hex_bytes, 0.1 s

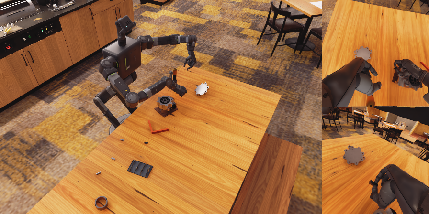R 145 1268 1545, 9 93 36, 98 -1 -21, 0, tips 18 35 106, 19 55 108, 6 45 63, -10 43 56, -22 42 51. L 191 1102 1692, -61 68 -40, -78 -60 18, 9, tips 15 -30 124, 15 -64 125, 6 -44 74, -10 -40 66, -21 -39 60. Base. Camera 1383, -1 67 74, 100 2 0

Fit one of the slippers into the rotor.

7E57C77887BC8848A6FE680080080080080080080080080080080080080080080085C81A84C7E784E718E7E800800800800800800800800800800800800800800800800800800
